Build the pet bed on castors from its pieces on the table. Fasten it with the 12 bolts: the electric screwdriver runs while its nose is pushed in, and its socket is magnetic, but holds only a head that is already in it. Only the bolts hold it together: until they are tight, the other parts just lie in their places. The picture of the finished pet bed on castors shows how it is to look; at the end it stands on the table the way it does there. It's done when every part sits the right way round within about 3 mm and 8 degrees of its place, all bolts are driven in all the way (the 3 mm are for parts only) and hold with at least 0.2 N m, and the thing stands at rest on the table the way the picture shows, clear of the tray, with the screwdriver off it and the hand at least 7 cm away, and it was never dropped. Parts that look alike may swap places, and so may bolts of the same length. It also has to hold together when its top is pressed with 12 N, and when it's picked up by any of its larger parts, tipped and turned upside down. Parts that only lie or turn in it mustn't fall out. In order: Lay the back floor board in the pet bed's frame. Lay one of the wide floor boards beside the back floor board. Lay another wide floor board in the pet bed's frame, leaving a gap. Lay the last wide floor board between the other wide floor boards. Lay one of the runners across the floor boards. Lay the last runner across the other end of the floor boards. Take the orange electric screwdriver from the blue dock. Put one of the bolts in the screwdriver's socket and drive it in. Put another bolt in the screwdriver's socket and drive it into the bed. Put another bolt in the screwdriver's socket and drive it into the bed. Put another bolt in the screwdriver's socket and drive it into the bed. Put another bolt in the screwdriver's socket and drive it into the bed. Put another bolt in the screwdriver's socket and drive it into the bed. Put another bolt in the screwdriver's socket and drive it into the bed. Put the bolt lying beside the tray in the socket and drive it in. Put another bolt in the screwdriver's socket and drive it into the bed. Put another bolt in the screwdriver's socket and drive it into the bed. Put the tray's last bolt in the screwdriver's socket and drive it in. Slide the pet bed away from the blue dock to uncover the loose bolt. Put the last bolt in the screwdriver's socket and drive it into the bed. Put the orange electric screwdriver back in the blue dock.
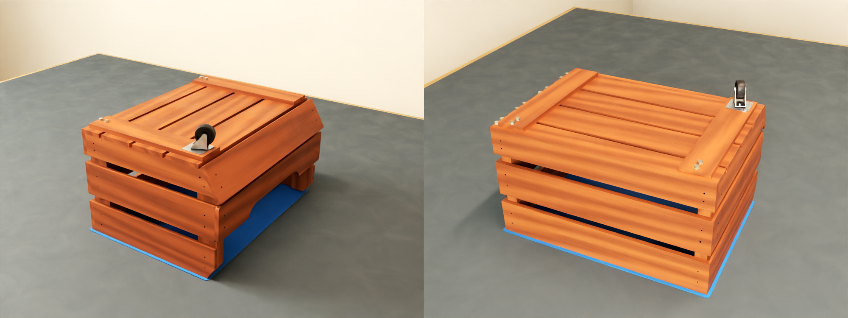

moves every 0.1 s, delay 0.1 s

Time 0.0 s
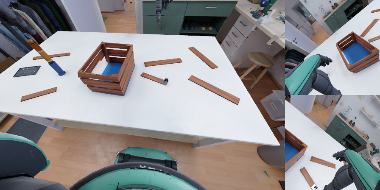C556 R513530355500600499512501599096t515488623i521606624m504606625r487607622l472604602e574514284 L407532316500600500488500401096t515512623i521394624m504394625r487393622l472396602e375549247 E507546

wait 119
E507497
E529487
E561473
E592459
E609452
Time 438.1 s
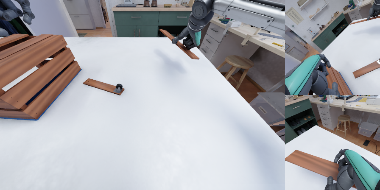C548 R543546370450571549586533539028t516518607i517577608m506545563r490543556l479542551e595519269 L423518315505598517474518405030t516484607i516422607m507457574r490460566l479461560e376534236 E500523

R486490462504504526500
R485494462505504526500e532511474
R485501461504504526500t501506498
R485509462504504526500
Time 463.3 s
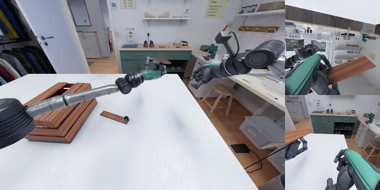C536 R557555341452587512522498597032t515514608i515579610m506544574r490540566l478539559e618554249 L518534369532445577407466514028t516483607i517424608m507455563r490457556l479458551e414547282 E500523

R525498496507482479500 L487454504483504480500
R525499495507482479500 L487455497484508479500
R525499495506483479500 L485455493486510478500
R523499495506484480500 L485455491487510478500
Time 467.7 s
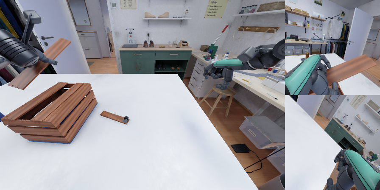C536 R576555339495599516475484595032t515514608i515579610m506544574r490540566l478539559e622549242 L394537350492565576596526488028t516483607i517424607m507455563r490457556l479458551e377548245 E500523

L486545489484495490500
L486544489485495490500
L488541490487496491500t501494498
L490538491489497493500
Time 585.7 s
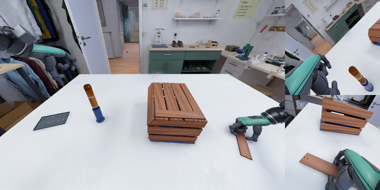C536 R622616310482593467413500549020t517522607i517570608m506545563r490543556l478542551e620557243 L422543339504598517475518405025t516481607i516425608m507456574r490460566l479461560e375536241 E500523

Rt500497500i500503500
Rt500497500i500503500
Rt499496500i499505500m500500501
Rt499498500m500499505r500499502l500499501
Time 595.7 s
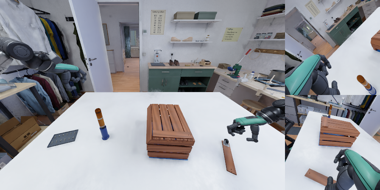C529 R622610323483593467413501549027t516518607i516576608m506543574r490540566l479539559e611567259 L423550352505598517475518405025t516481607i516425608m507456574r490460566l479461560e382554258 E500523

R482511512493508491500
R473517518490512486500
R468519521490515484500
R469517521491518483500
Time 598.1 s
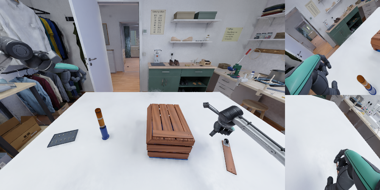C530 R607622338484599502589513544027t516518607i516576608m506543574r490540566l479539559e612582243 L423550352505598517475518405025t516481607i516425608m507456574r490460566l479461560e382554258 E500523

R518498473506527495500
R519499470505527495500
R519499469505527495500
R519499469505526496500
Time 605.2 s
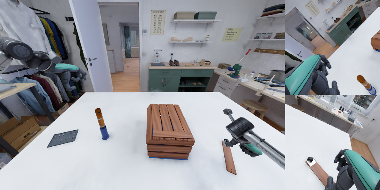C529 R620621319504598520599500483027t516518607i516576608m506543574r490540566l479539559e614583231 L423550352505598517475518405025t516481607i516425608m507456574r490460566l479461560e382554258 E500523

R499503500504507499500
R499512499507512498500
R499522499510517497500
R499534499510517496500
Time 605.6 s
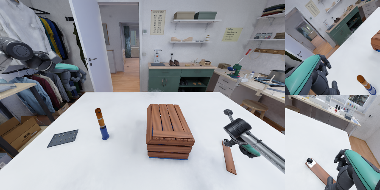C529 R620625319508596526596500470027t516518607i516576608m506543574r490540566l479539559e611588231 L423550352505598517475518405025t516481607i516425608m507456574r490460566l479461560e382554258 E500523

R499540499509515496500
R499537500506511498500e487514501
R499529500504507499500
R500518500502503499500
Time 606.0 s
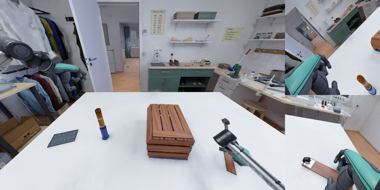C530 R620639319518592534588500452027t516518607i516576608m506543574r490540566l479539559e605594232 L423550352505598517475518405025t516481607i516425608m507456574r490460566l479461560e382554258 E500523

R500511499
R500506500
R500506500
R500504500
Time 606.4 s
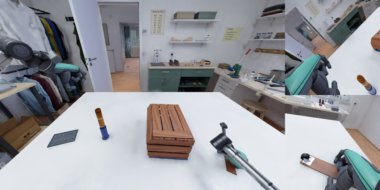C529 R620644319520592535587500451027t516518607i516576608m506543574r490540566l479539559e604595232 L423550352505598517475518405025t516481607i516425608m507456574r490460566l479461560e382554258 E500523

R500503500
hold
hold
hold
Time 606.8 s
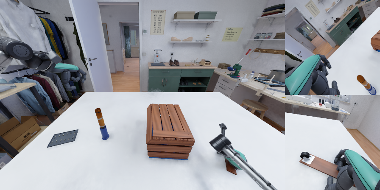C530 R620645319519592535587500451027t516518607i516576608m506543574r490540566l479539559e603596232 L423550352505598517475518405025t516481607i516425608m507456574r490460566l479461560e382554258 E500523

hold
hold
hold
hold
hold
hold
Ri500500499
hold
hold
hold
Ri500500501
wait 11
Ri500500499
hold
hold
Ri500500501
Ri500500501
hold
Rt500501500i500498500
Rt500505500i500495500
hold
Ri500495500
Rt500502500i500496500
Rt500500499i500500499
Rt500499499i500498499
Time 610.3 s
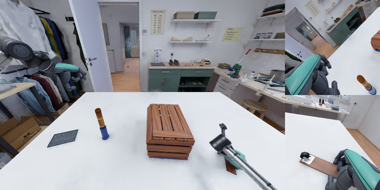C530 R620645319519592535587500451020t516522606i517571607m506543574r490540566l479539559e603596232 L423550352505598517475518405025t516481607i516425608m507456574r490460566l479461560e382554258 E500523

Rt500502499i501496498m500500497r500500498l500500498
Rt500503499i501494498r500500497l501500497
Rt500504499i501494498m500500497
Rt501505499i501494499m500500497r500500497l501501497
Rm500500497r500500497
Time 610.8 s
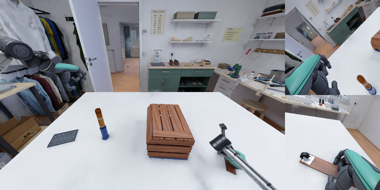C530 R620645319519592535587500451019t517522606i517570607m506543570r490540563l479540556e603596232 L423550352505598517475518405025t516481607i516425608m507456574r490460566l479461560e382554258 E500523

Rm500500497l500500498
Rm500500497r500500497l500500498
Rm500500497l500500498
Rm500500497r500501497l500501498
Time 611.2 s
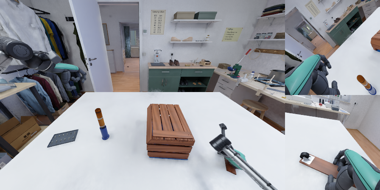C529 R620645319519592535587500451019t517522607i517570608m506543566r490540559l479540553e603596232 L423550352505598517475518405025t516481607i516425608m507456574r490460566l479461560e382554258 E500523

Rm500500497l500501498
R500500500t500504498m500501498
R500499500r500501499l500501499
R500496500m500501499
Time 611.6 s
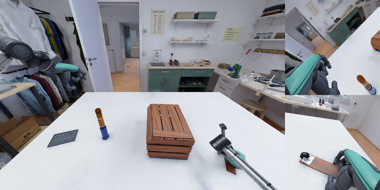C530 R620645319519592535587500451019t517522607i517570608m506544563r490541557l479541552e603596232 L423550352505598517475518405025t516481607i516425608m507456574r490460566l479461560e382554258 E500523

R500492500r500501499
R500486499r499501499
R500480499i501493497
R500480499r499501499
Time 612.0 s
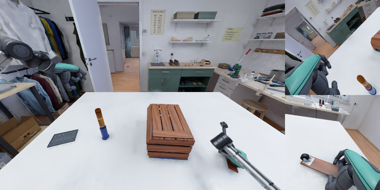C530 R620640319519592535587500451019t517523607i517570608m506545563r490542556l478542551e605595231 L423550352505598517475518405025t516481607i516425608m507456574r490460566l479461560e382554258 E500523

R500484500
R499490500
Rr500501500
R500499500
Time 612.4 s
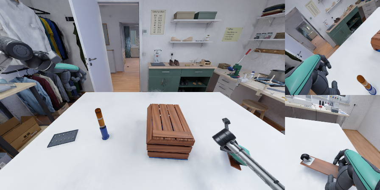C530 R620635319519592535587500451020t517523607i517570608m506545563r489543556l478542551e605594231 L423550352505598517475518405025t516481607i516425608m507456574r490460566l479461560e382554258 E500523

hold
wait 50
R499497501500499500500
R496492504501497500500
R491483508501493500500e505493503
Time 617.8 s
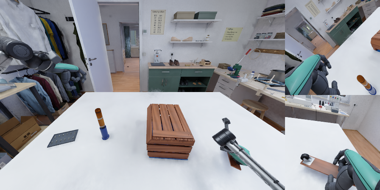C530 R620635319519592535588500452020t517523607i517570608m506545563r490543556l478542551e605594232 L423550352505598517475518405025t516481607i516425608m507456574r490460566l479461560e382554258 E500523

R485473513500488500500
R480465516500484500500
R477463518501483500500
R477461520501482501500
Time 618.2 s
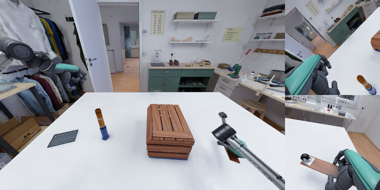C529 R613623325512591539595500469020t517523607i517570608m506545563r490543556l478542551e608590235 L423550352505598517475518405025t516481607i516425608m507456574r490460566l479461560e382554258 E500523

R477461520501482501500e506489513
R477461520501482500500
R477462520501482500500
R475464522501481500500
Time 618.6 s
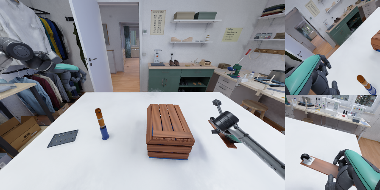C529 R603607334502591541600501494020t517523607i517570608m506545563r490543556l478542551e609586241 L423550352505598517475518405025t516481607i516425608m507456574r490460566l479461560e382554258 E500523

R473467524501479501500
R471472525501477501500
R469476527501475501500
R467479528502474500500e497493517
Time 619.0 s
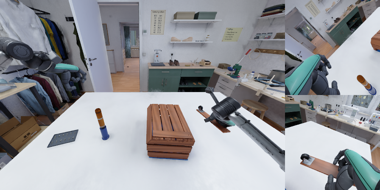C529 R591594344488591540597502525020t517523607i517570608m506545563r490543556l478542551e608584249 L423550352505598517475518405025t516481607i516425608m507456574r490460566l479461560e382554258 E500523

R466480529502473500500
R466481529502473501500
R466481530502474501500
R467484531502474501500
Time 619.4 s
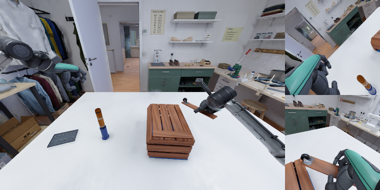C530 R576586356473590535580501560020t517523607i517570608m506545563r490543556l478542551e604581258 L423550352505598517475518405025t516481607i516425608m507456574r490460566l479461560e382554258 E500523

R467490531501473501500
R466498530501473501500
R465508530502473501500
R465515531502474501500
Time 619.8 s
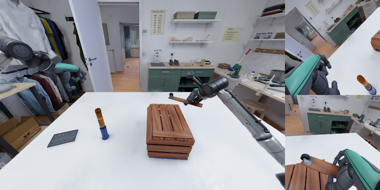C530 R561583368461589523552501586020t517523607i517570608m506545563r490543556l478542551e598579267 L423550352505598517475518405025t516481607i516425608m507456574r490460566l479461560e382554258 E500523

R465519532502474501500
R467520530502475501500
R471521526502479501500
R479522518501485501500
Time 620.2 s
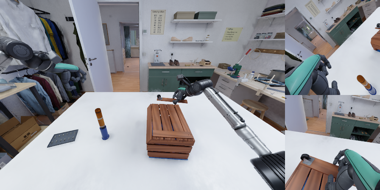C530 R547590380455589508517499599019t517523607i517570608m506545563r490543556l478542551e587577276 L423550352505598517475518405025t516481607i516425608m507456574r490460566l479461560e382554258 E500523

R489522510501492500500
R496520503501497500500
R499515500
R500509499
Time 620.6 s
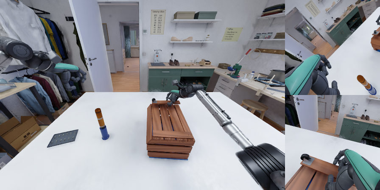C530 R542598384454588504506498600019t517523607i517570608m506545563r490543556l478542551e584578277 L423550352505598517475518405025t516481607i516425608m507456574r490460566l479461560e382554258 E500523

R500504500t499504499
R500501500
hold
hold
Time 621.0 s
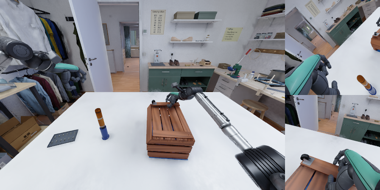C530 R542600384453588504506498600020t516522607i517570608m506545563r490543556l478542551e584578277 L423550352505598517475518405025t516481607i516425608m507456574r490460566l479461560e382554258 E500523

hold
Rt500504498
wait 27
R500500500
R501502501
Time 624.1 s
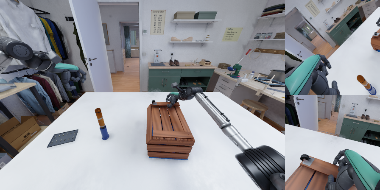C530 R542600384453588504506498600020t516522607i517570608m506545563r490543556l478542551e584578277 L423550352505598517475518405025t516481607i516425608m507456574r490460566l479461560e382554258 E500523

R501504502499499501500
R501505503
R500505502
R500504501t501504498i501494498
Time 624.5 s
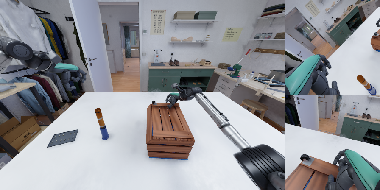C530 R542602385453588503505499600020t516522607i517570608m506545563r490543556l478542551e582578278 L423550352505598517475518405025t516481607i516425608m507456574r490460566l479461560e382554258 E500523

R500503501
R500503500
R500503500t500504498
hold
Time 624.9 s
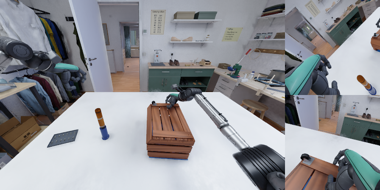C530 R543604385453588503505499600020t517522607i517570608m506545563r490543556l478542551e582579278 L423550352505598517475518405025t516481607i516425608m507456574r490460566l479461560e382554258 E500523

R500501500
R500501499
Rt500502499i500498499
Rt500499500i500501500
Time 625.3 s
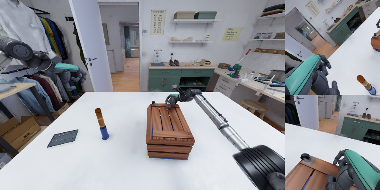C530 R543604385453588503505499600019t517523607i517570608m506545563r490543556l478542551e582579278 L423550352505598517475518405025t516481607i516425608m507456574r490460566l479461560e382554258 E500523

hold
Rt500498500i500502500
hold
R500500499
hold
R500500501
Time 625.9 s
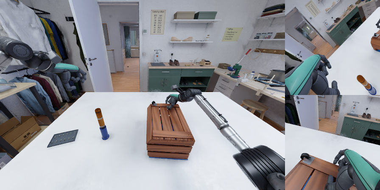C530 R543604385453588503505499600023t517521607i517572608m506545563r490543556l478542551e582579277 L423550352505598517475518405025t516481607i516425608m507456574r490460566l479461560e382554258 E500523

hold
R500500501
hold
hold
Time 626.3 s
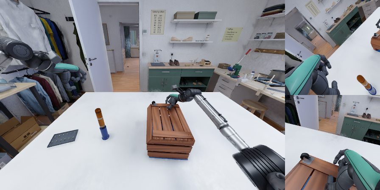C530 R543604385453588503505499600023t517521607i517572608m506545563r490543556l478542551e582579278 L423550352505598517475518405025t516481607i516425608m507456574r490460566l479461560e382554258 E500523

hold
R500499498
R500499497
R500500497
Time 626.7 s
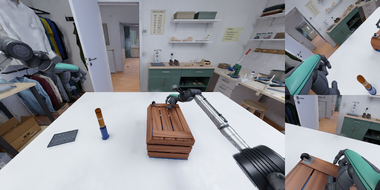C530 R543604385453588503505499600023t517521607i517572608m506545563r490543556l478542551e582579277 L423550352505598517475518405025t516481607i516425608m507456574r490460566l479461560e382554258 E500523

R500500498
hold
R500500500i500499500
R500500501t500498500i500501500
R500500502
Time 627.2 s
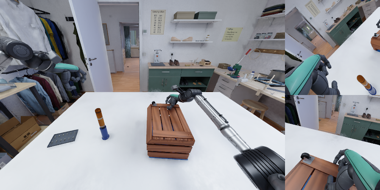C530 R543604385453588503505499600023t517521607i517572608m506545563r490543556l478542551e583579277 L423550352505598517475518405025t516481607i516425608m507456574r490460566l479461560e382554258 E500523

Ri500502500
R500499500
R500498500
R500495500500500498500
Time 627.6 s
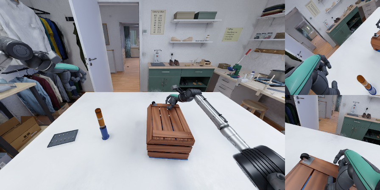C530 R543604385453588503505499600025t517519607i517574608m506545563r490543556l478542551e582579277 L423550352505598517475518405025t516481607i516425608m507456574r490460566l479461560e382554258 E500523

R500490500500500496500m500500501
R503485500499500494500t499501500i499500500m500499505r500500503l500500503
R508482500499500492500m500500506r500498506l501498505
R516481499499500490500m500500506r500499504l500499503
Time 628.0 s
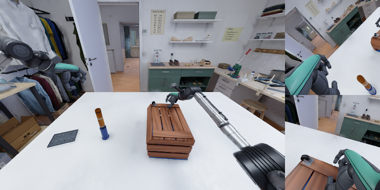C530 R544600385459591502505500600025t517519607i517574608m506544566r490543558l478542553e583576279 L423550352505598517475518405025t516481607i516425608m507456574r490460566l479461560e382554258 E500523

R523481498500500489500m500500506r500498506l501498505
R527482498500500490500m500499505l500499504
R528484498499500490500r500498503
R523487499499500492500m500500502r500500502e509487501
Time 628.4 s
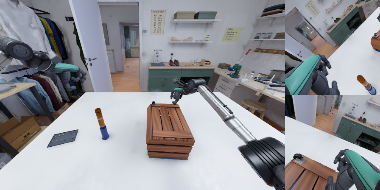C530 R554592384472596502505499600024t517520607i516574608m506543573r490540564l479539558e586571280 L423550352505598517475518405025t516481607i516425608m507456574r490460566l479461560e382554258 E500523

R515491499500500495500
R508495499
R502498499500500499500
R500499500
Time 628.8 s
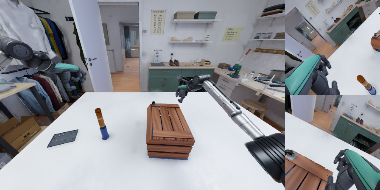C530 R560589384479598502505499600024t516520607i516574608m506544574r490540566l478539559e588568280 L423550352505598517475518405025t516481607i516425608m507456574r490460566l479461560e382554258 E500523

hold
hold
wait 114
R498501500500500501500
R494504500500500502500
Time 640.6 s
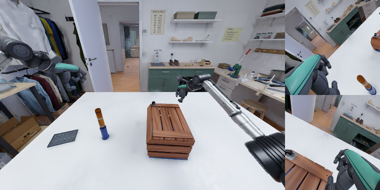C530 R559590384478598502505499600024t516520607i516574608m506544574r490541566l478539559e588568280 L423550352505598517475518405025t516481607i516425608m507456574r490460566l479461560e382554258 E500523

R487509500500501505500t500499500i500501500
R479514500500501508500
R474518501500501510500t500498500i500502500
R473519501500501510500
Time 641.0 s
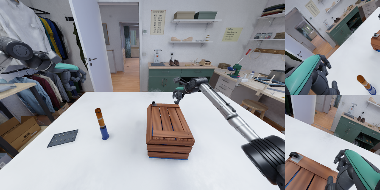C530 R551595384469595502506500600025t516519607i516575608m506544574r490541566l478539559e586572280 L423550352505598517475518405025t516481607i516425608m507456574r490460566l479461560e382554258 E500523

R476517501500501509500
R483512501500500507500
R491506500500500504500
R497502500
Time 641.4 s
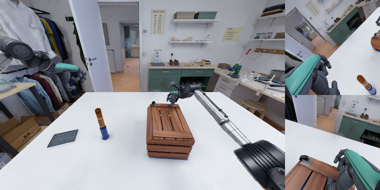C530 R543600385459591502507501600027t517518607i516576608m506544574r490541566l478539559e583576279 L423550352505598517475518405025t516481607i516425608m507456574r490460566l479461560e382554258 E500523

hold
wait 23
R500501500
R500502500
R500505500500499500500
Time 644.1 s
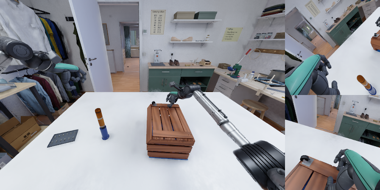C530 R543601385459591502507501600027t517518607i516576608m506544574r490541566l478539559e582576279 L423550352505598517475518405025t516481607i516425608m507456574r490460566l479461560e382554258 E500523

R499507500500498500500
R499508500
R500506500
R500505500501500500500
